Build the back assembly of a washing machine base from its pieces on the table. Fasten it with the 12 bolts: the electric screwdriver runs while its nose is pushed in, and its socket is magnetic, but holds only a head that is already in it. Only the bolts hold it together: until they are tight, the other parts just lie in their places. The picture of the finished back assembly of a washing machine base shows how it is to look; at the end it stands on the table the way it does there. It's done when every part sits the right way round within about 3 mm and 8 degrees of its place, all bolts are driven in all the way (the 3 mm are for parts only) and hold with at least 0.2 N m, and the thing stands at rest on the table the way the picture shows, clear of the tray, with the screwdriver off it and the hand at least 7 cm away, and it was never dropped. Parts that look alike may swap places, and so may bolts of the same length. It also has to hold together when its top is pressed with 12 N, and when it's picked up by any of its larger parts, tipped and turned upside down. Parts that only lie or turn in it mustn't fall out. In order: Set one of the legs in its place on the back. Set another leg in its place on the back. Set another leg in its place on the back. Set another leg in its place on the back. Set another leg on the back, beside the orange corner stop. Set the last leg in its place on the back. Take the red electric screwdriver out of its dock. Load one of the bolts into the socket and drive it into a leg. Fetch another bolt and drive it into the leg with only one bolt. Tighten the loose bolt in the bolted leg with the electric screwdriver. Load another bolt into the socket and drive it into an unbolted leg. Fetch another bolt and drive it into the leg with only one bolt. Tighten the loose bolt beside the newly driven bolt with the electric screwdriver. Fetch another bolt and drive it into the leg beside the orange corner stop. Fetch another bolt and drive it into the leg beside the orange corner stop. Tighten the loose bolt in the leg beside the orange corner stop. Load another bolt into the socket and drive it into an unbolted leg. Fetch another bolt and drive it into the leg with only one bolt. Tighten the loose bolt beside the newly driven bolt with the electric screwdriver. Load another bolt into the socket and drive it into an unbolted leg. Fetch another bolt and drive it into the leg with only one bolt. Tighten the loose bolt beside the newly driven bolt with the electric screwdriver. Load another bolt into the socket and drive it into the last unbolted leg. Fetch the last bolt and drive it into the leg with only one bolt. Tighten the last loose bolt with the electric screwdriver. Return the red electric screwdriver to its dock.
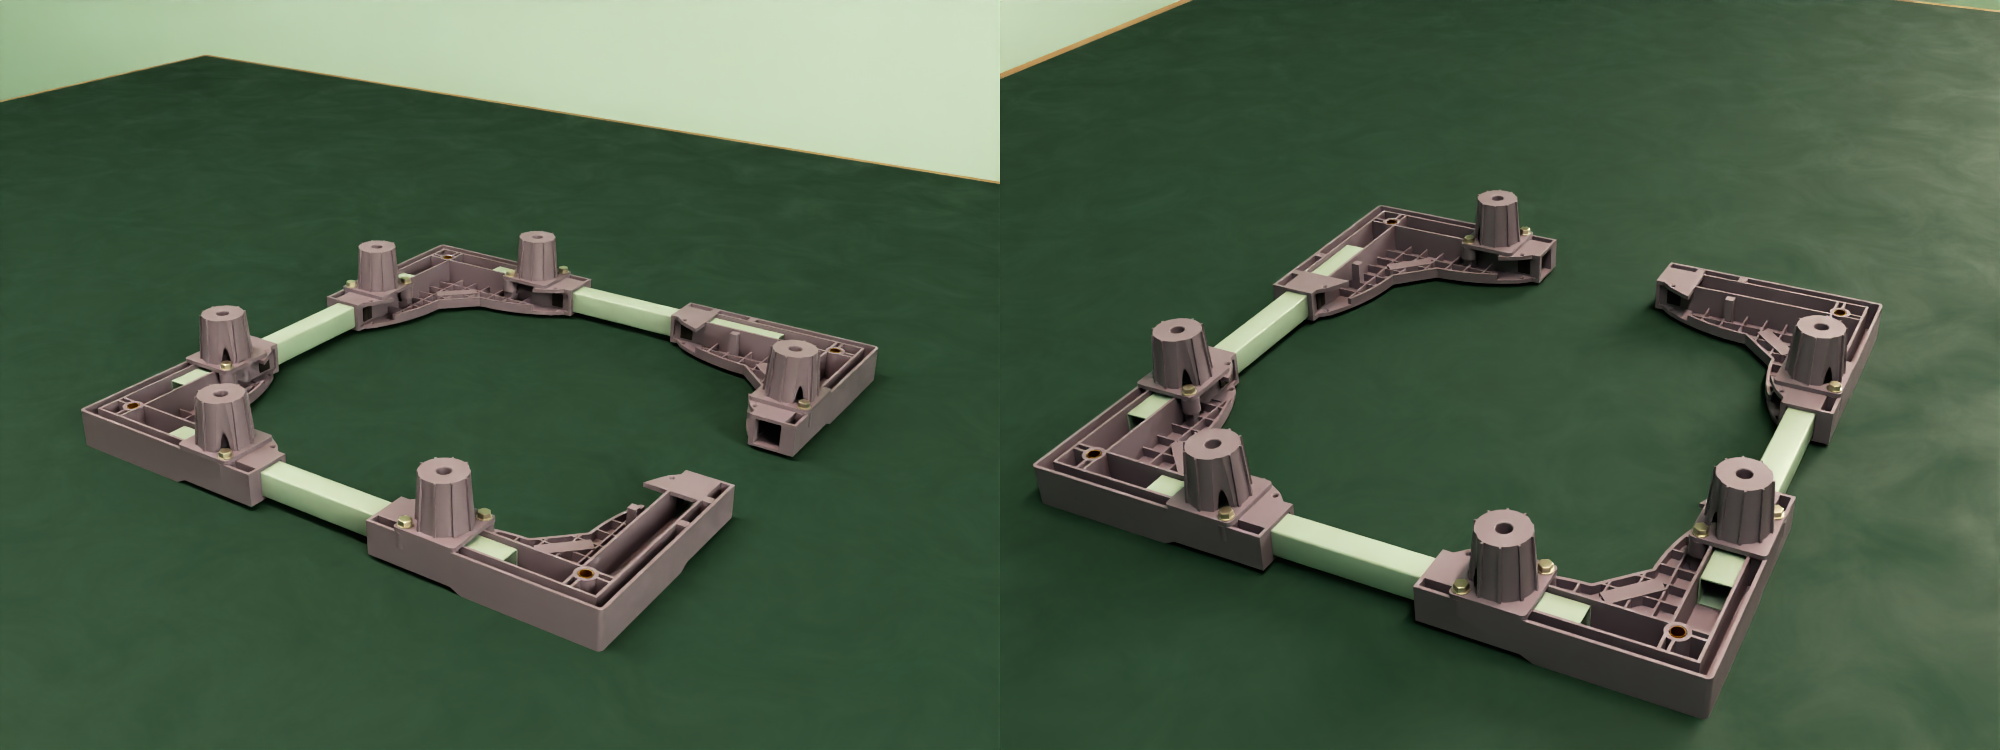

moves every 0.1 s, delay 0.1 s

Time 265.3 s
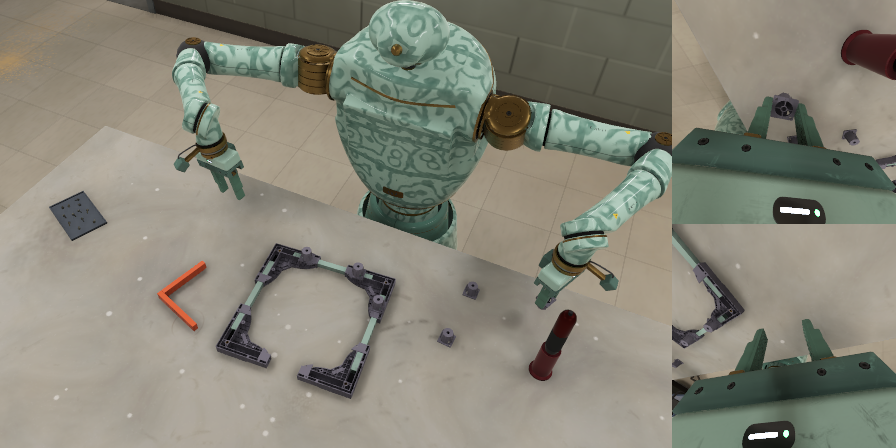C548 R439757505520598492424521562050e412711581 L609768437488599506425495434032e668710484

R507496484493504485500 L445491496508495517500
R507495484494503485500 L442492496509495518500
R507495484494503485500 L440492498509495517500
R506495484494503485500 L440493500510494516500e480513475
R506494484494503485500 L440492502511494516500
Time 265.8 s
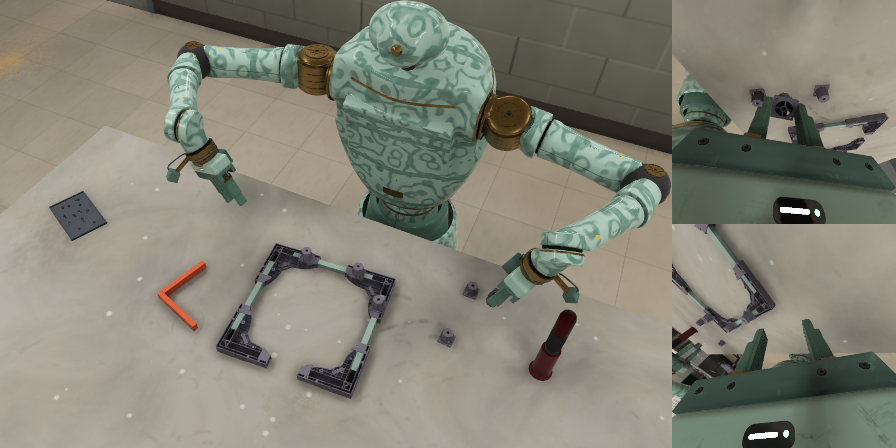C548 R443755496545587480437547562050e412713581 L579763436460589519434486426032e659719469

R507494484494503485503 L440491503511494516500
R508495483495503484500 L441492504512494516500
R507494483495503484497 L442491504513494515500
R507493484495503484500 L442491506514494514500
R507494484495503485500 L441490508514493513500
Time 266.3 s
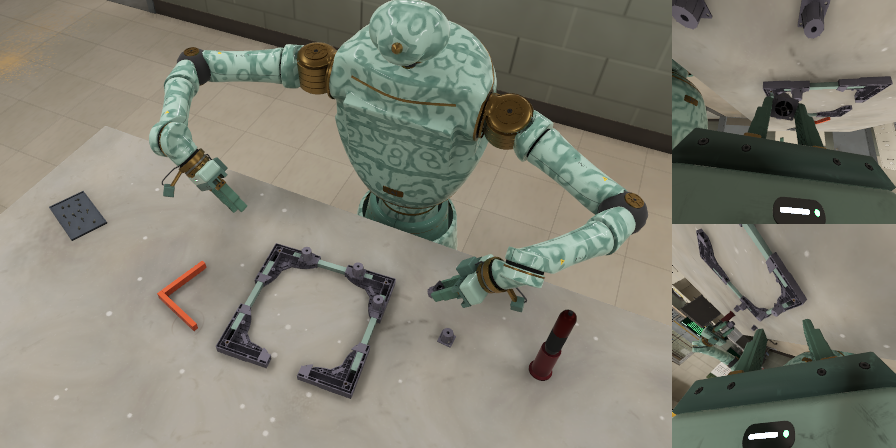C548 R446752487566569470457567560049e412716577 L548758437436569533445489417032e645727458

R506494484495502485500 L442490509515493513500e471516483
R506494484495502484500 L444490510516494512500
R506494484495502484500 L444490511517494511500
R505492485495502484500 L444489513517494511500
R506493486495502484500e501508489 L445488514518494510500
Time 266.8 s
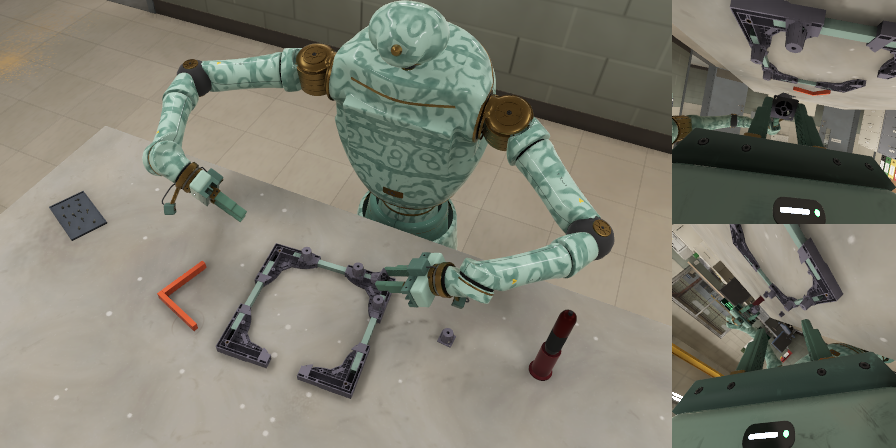C548 R449749478581545463480581555049e412722572 L519753443421544542455504411032e628736450

R505493485496502484500 L446489514519494509500
R505493485496501484500 L446489515520494509500
R504494485496501485500 L446490516520494508500
R505494486496501485500 L447491518521495507500
R507494487496501486500 L450492519521496506500
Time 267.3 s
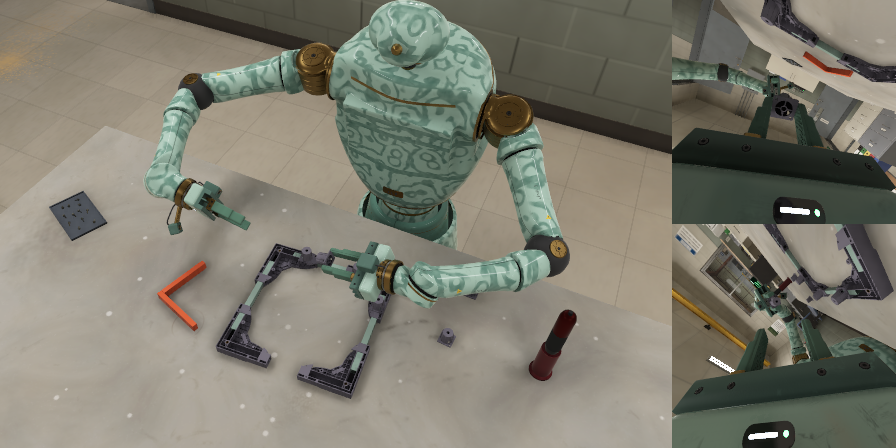C548 R451746470589518459505587549049e413728565 L491747450412516546460531414032e607747448

R512495487497501489500 L454493517520496504500
R515496487498500492500 L461493514516496503500
R518497489499500495500 L473495511511497502500
R517499490 L484497507507498501500
R514499493 L492499503504499501500
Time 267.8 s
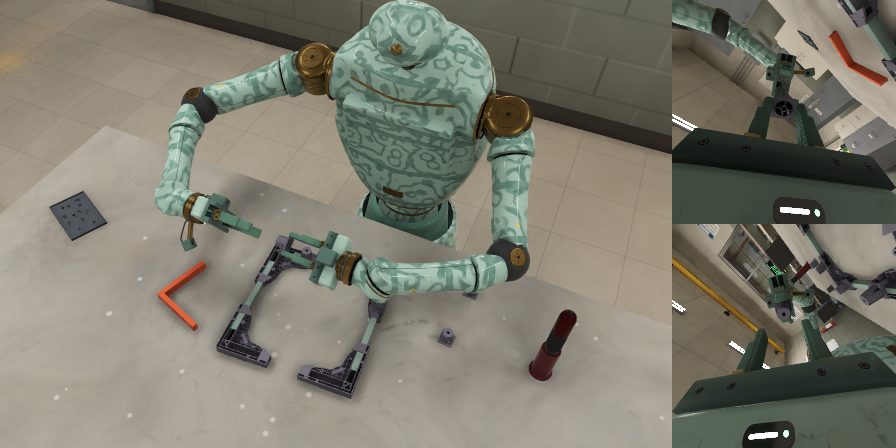C548 R459745464591505458517587546049e415733559 L473744456410499544462550423032e592753451

R509499496
R505499498
hold
hold
R500499501
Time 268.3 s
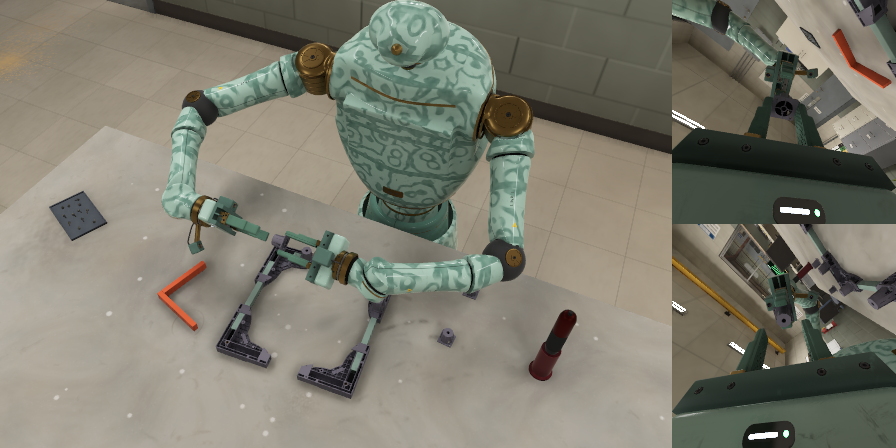C548 R461744463590505458517587546049e415733558 L472744457410498543462551423032e591753452

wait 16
R503499499
R506499497
R509500496499500500500
R512501495
R515501494
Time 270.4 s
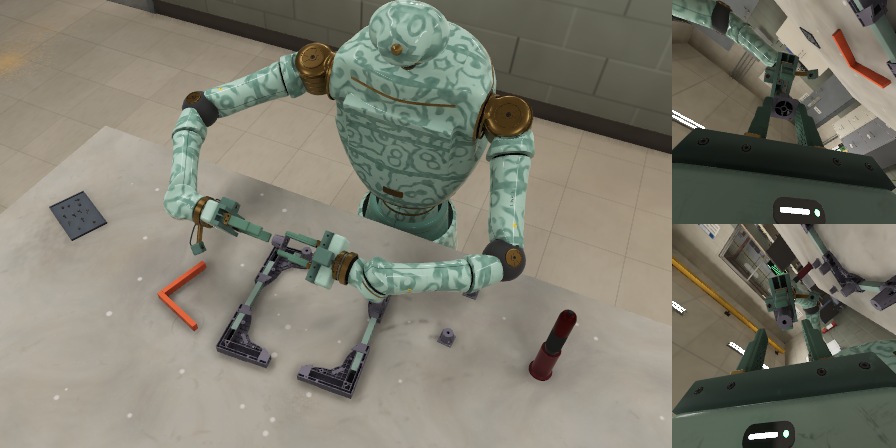C548 R464745461590505458517587546049e416734557 L472744457410498543462551423032e591753452

R515500493500501500500
R513500494
R511499495
R508499496
R506499498
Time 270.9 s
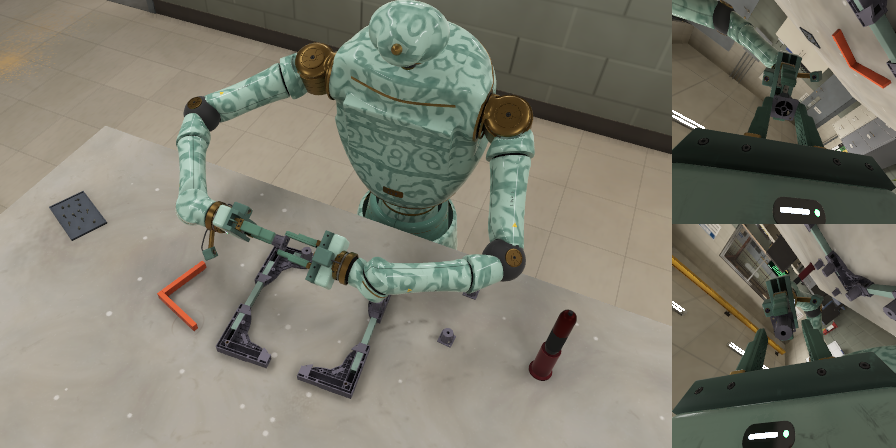C548 R471745458590505457517587545049e417735554 L472744457410498543462551423032e591753452

hold
hold
R500499500500500500492
hold
R501499500
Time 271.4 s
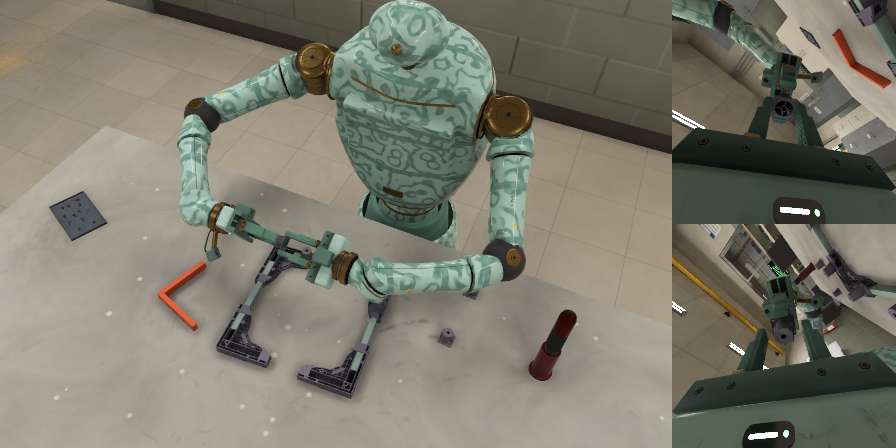C548 R471745457590505457517587546041e417735554 L472744457410498543462551423032e591753452

R501499500500500500486
hold
R500499500500500500490
R500500501500500500490
R500499501500500500490
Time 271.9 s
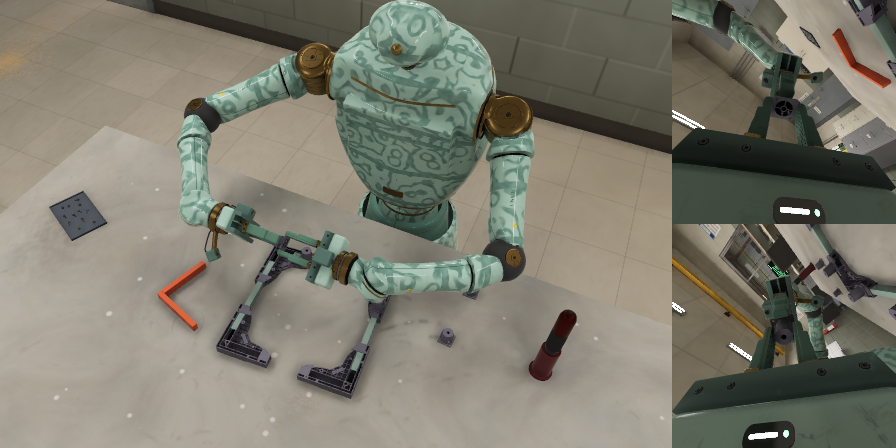C548 R472745457590505457517587546026e417735553 L472744457410498543462551423032e591753452

hold
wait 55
L501500501500500500518
hold
hold
R501500500
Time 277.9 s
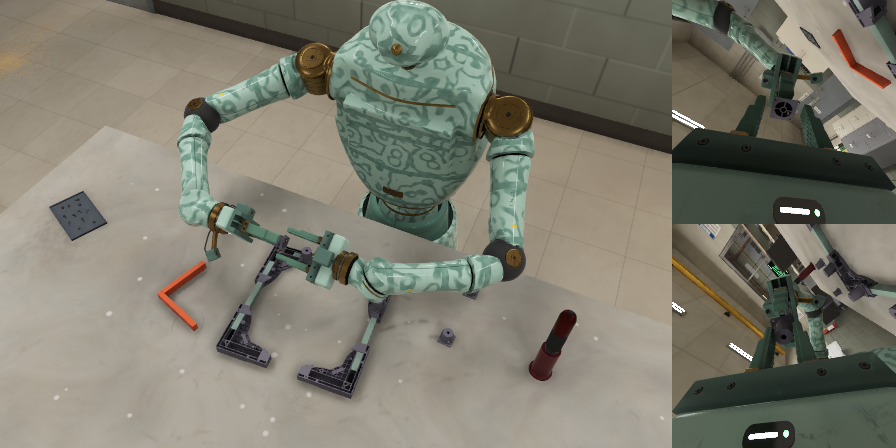C548 R472745457590505457517587546026e417735553 L472744457410498543462551423050e592754452

hold
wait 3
R500499501 L502499500
R499500501 L506499498
R497500503 L512499496499500500500
R494500505499499501500 L518499494498501500500
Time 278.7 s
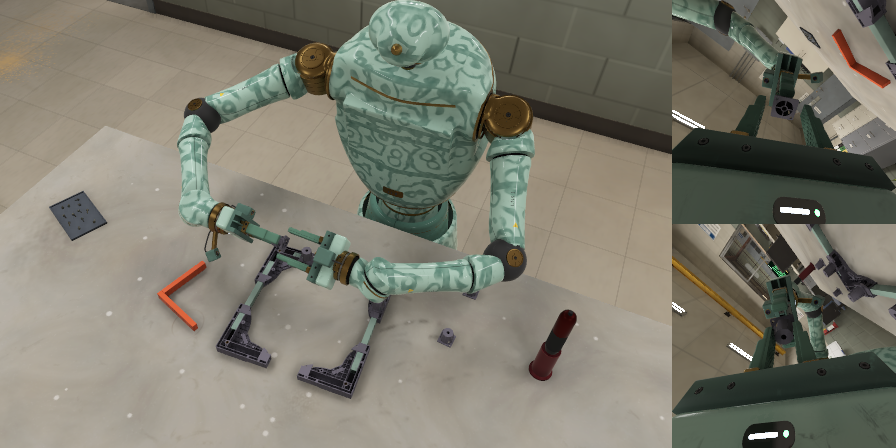C548 R471745457590505457517587546026e417735554 L474744456410498543462551423050e594753452

R493500507497498503500 L522500494494502500500
R497501510495495507500e497492501 L525501496487504501500
R504504513491491512500 L526503500479507503500
R513506516486485518500 L527505504472510504500
R518509517482481522500 L527506506467512504500
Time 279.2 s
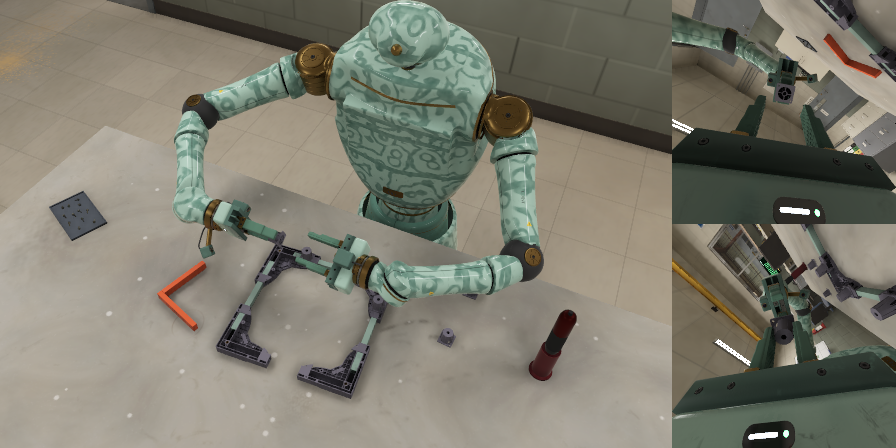C548 R471746462593513465502593537026e416732553 L486745455413506549455532416050e603751450

R519510517480479525500 L529505507464514505500
R516511517480478525500 L530505506463515505500
R513512516480476526500 L532507504463517504500
R508513513480475526500 L534507502464518504500
R503513510481475526500 L535506499465520504500
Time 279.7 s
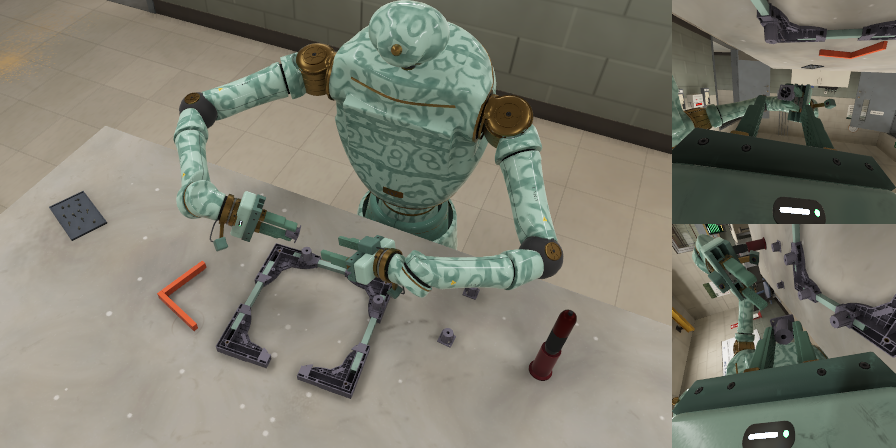C548 R479752471588546491453588493026e417725545 L502749458425535557434475429050e611744448

R498512508482475526500e504475482 L538505496465521503500
R492512506483474526500 L540505494466522502500
R488512503483474526500 L542506493467524502500
R484513500484474526500 L544507492468526501500
R480512496485474527500 L546507490469527500500
